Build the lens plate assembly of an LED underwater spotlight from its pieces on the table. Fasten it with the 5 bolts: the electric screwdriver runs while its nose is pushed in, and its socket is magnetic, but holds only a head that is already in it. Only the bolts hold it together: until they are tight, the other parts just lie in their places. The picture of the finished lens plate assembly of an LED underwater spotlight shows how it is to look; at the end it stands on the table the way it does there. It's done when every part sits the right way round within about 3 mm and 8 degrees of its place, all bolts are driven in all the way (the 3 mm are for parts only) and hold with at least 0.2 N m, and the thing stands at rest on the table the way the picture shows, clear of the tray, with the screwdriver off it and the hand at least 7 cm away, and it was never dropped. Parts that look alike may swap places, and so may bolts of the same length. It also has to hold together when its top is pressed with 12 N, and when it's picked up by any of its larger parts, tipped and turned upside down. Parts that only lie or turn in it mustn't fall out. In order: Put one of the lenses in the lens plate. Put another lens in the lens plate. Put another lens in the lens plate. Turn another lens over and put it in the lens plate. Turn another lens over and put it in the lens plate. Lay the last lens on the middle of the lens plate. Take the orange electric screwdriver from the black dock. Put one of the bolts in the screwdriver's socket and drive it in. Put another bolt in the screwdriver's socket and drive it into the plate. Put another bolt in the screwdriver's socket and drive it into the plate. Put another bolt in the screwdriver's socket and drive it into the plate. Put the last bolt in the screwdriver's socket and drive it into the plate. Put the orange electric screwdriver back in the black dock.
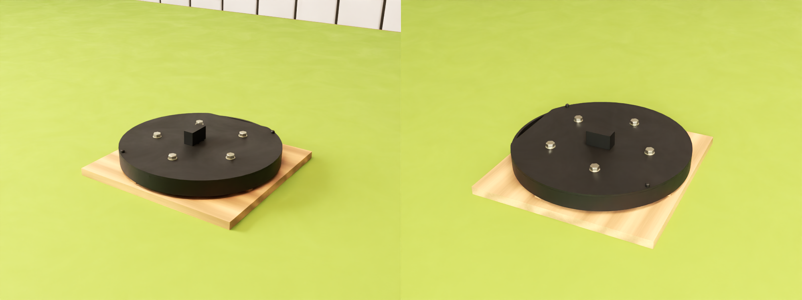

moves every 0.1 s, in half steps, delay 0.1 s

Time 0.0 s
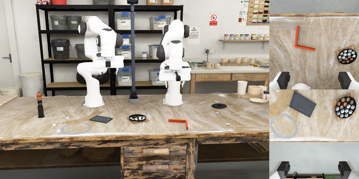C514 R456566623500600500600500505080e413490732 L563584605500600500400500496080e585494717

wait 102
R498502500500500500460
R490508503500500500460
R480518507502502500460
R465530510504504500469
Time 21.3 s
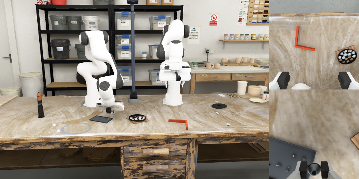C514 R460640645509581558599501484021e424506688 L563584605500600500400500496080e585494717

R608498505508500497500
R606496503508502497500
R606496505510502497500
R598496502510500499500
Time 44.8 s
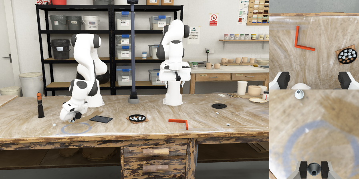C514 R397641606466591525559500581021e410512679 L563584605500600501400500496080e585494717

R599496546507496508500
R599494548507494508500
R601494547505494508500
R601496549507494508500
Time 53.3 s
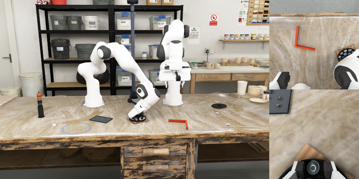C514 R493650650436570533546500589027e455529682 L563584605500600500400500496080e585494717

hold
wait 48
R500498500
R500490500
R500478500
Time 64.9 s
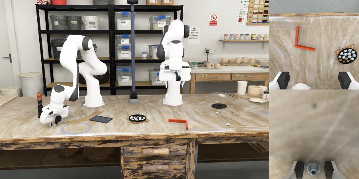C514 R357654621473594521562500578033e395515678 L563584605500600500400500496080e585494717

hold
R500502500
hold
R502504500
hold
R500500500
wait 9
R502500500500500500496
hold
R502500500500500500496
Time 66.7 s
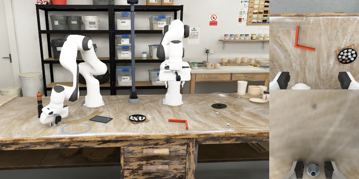C514 R357654622473594521562500578033e395515678 L563584605500600500400500496080e585494717

R500500498500500500496
R500500498500500500496
R500500500500500500496
R500500502500500500496
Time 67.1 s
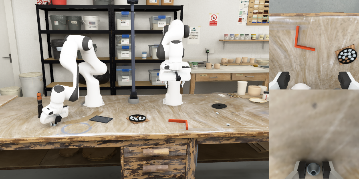C514 R357654621473594521562500578024e395515678 L563584605500600500400500496080e585494717

R500500500500500500496
R500500500500500500496
hold
R500500500500500500496
R500500500500500500505
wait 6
R500494500
R500486502
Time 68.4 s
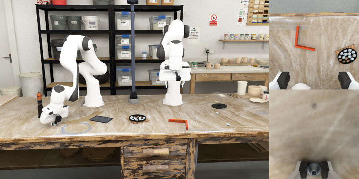C514 R357654622473594521562500578021e395515678 L563584605500600500400500496080e585494717

R500468500
R502452498
R514446499500496500500
R534458506502492500500
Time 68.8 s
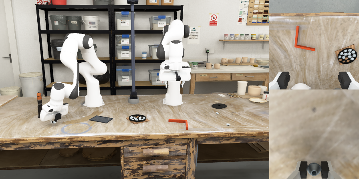C514 R357648621473594521562501578021e396511682 L563584605500600501400500496080e585494717

R559476510502488502500
R579488515504484504500
R595494518504480506500
R601496519504480506500
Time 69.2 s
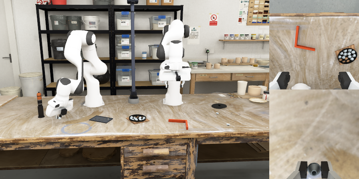C514 R368642623470593520555501583021e401506687 L563584605500600501400500496080e585494717

R605496521504480504500
R603496521506480504500
R603496521506480506500
R601498523504480506500
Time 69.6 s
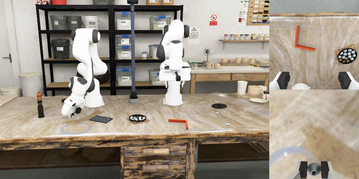C514 R389641628463591517542501591021e408502691 L563584605500600501400500496080e585494717

R603498523502480506500
R603496525504482506500
R603494521504482506500
R599496516503482508500
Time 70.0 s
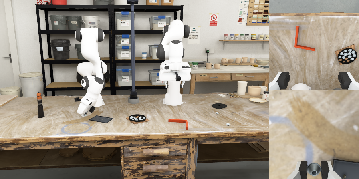C514 R411640632456589513529501596021e415501694 L563584605500600501400500496080e585494717

R599500514503482508500
R603500519501482508500
R605498521501482508500
R605496519501482508500
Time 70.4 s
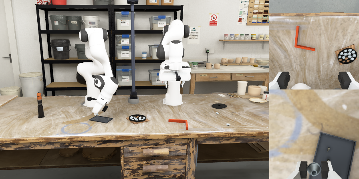C514 R432640636450586509517500599021e423502695 L563584605500600501400500496080e585494717

R605498519501484508500
R607498519501484508500
R607498519499484508500
R607496521499484510500
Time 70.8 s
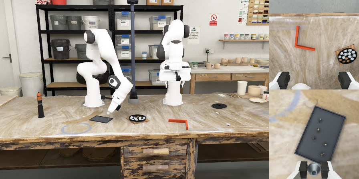C514 R454639640444583503505500600021e432504694 L563584605500600501400500496080e585494717

R609498521499486510500
R609500519499486510500
R605502517499486510500
R603498517499486510500
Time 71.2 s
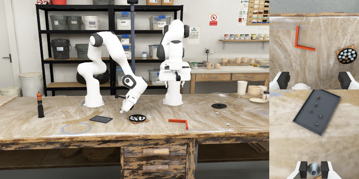C514 R476639644438579497495500600021e442509693 L563584605500600500400500496080e585494717

R593498516499486510500
R581498515497488508500
R559504512498492506500
R538508506
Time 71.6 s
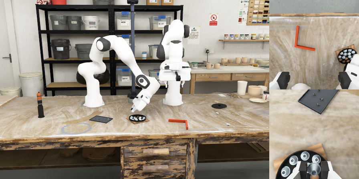C514 R496638648434574490485500599021e452517692 L563584605500600500400500496080e585494717

R520516501500498502500
R512524499
R508528501
R502526500
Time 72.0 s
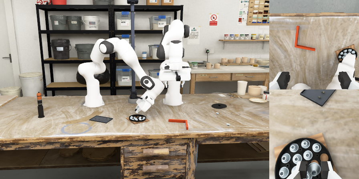C514 R502641649433573489483500599021e457521691 L564584605500600500400500496080e585494717

R500518500
hold
hold
hold
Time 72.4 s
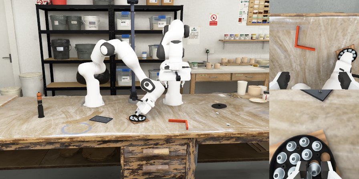C514 R502645649433573489483500599021e458524690 L563584605500600500400500496080e585494717

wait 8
R498504500
R496508500
R496512500
R498512502
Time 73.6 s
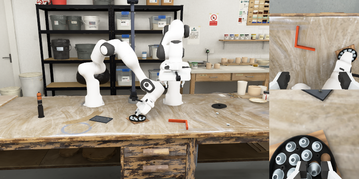C514 R501646649433573489483500599021e458524690 L563584605500600500400500496080e585494717

R500510502
R500510500
R500508500
R500508500
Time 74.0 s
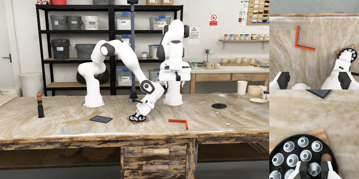C514 R501648649433573489483500599021e459525689 L563584605500600500400500496080e585494717

R500506500
R500506500
hold
R502502500
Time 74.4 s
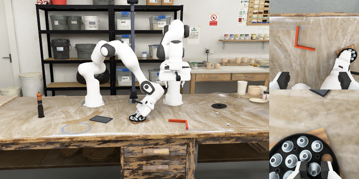C514 R501650649433573489483500599021e459526689 L563584605500600500400500496080e585494717

hold
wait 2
R502500500
hold
R502502500
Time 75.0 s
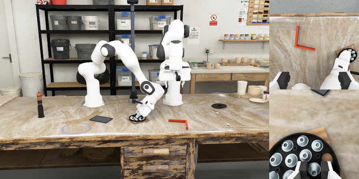C514 R502650649433573489483500599021e459526689 L563584605500600500400500496080e585494717

R502502500
hold
hold
hold
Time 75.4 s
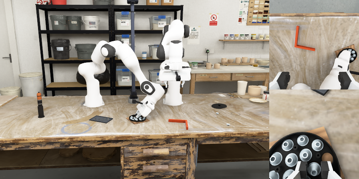C514 R502650649433573489483500599021e459527689 L563584605500600500400500496080e585494717

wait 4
R500500502500500500515
R500500502500500500504
hold
hold
R500500498500500500496
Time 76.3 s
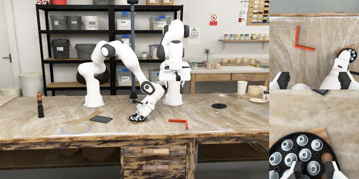C514 R502650649433573489483500599033e459527689 L563584605500600500400500496080e585494717

hold
hold
R500500500500500500497
hold
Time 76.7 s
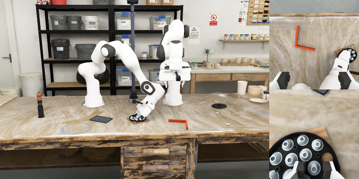C514 R502650649433573489483500599029e459527689 L563584605500600500400500496080e585494717

hold
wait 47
L500500500500500500460
R500492500 L506502500502500500460
R500482502 L516508501502500500460
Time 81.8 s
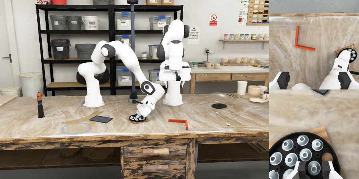C514 R502650649433573489483500599025e460527689 L563584605500600500400500496080e585494717

R500462502 L532516504506498500464
R500444500500500500509 L548526505510498501500
R492436493500510498500 L570536509514496501500
R479442489504522494500 L587544512518496501500
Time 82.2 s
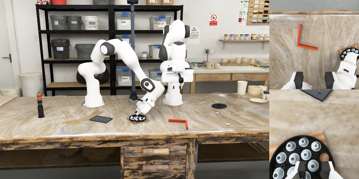C514 R502643649433573488483500599025e457522691 L569587606500600505400500495034e586495715

R463452484507532482500 L593548512520496501500
R459458481510538471500 L593552512520496501500
R459464479513538461500 L594554508520496501500
R461470481513532455500 L594554506520496501500
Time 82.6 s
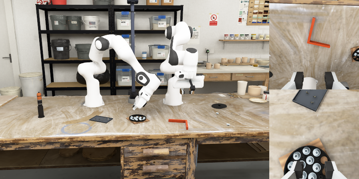C514 R496632646441581504503497600034e447513692 L588597608499598518400500493034e589497709

R463474482511526449500 L592554506520496501500
R467476484509522446500 L590552506520496501500
R473478484508520444500 L594552508522494501500
R477478484506518442500 L596548510522494501500
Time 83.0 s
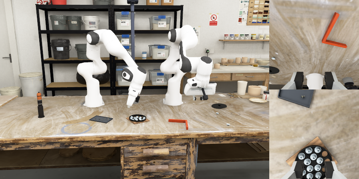C514 R489627643474594520518485597034e433504696 L607608609497595532400500490034e594503699

R479478485502514442500 L596546510520496503500
R477476484502512442500 L593550512520496503500
R479478485500510442500 L593554512520496501500
R481480485500510442500 L595556514522496501500
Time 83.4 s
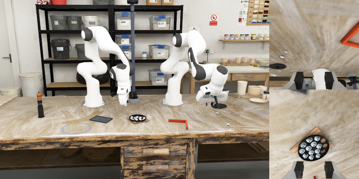C514 R484622640515596523519475595034e423498702 L627619612494589546401500487034e601512688

R483482487500508442500 L595556514522496503500
R481484487500508442500 L597556514522496503500
R483482489498506442500 L590550510520496503500
R485482489498504442500 L582542507518498501500
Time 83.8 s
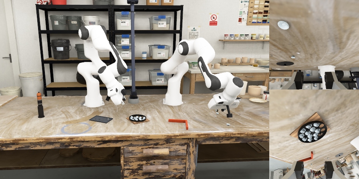C514 R480618637553582520512469594034e418496705 L647630614490580559401500484034e609526678

R485480489498504442500 L566536506514498501500
R483482489498504442500 L542532503510498501500
R485482489497502448500 L522534501506500500500
R487486491499502456500 L512542501
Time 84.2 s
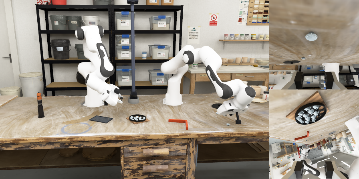C514 R477614635582555516502469595034e413497701 L661638616488574566402500482034e616541672

R490490493500500472500 L508540501502500500500
L502534500
R500500500502500496500 L498518498
hold
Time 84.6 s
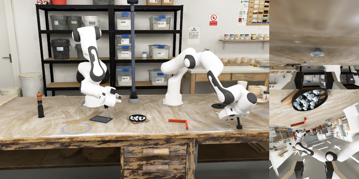C514 R475612634592537516496470595034e408499696 L662646616488572568402500482034e618548671

hold
hold
hold
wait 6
L498506498
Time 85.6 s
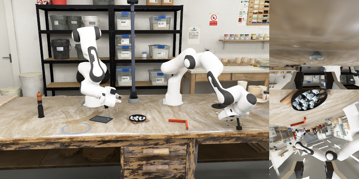C514 R475612634592536516496469595034e408500696 L662646616488573568402500482034e618548670

L494512496
L494516498
L496516498
L500514500
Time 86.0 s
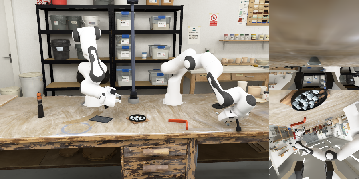C514 R475612634592536516496469595034e408500696 L661649615488573568402500482034e618549670

L500512500
L500508500
L500506498
L500504498
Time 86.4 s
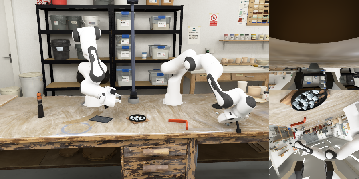C514 R475612634592536516496469595034e408500696 L661651615488573568402500482034e618551670

hold
L500502500
hold
hold
hold
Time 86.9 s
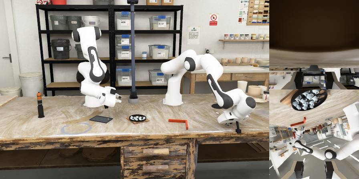C514 R475612634592536516496469595034e408500696 L661652615488573568402500482034e618552669

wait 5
L500500500500500500496
hold
L500500500500500500496
L500500500500500500496
hold
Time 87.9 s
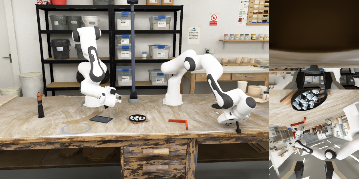C514 R475612634592536516496469595034e408500696 L661652615488573568402500482030e618552669

L500500500500500500496
hold
L500500500500500500496
hold
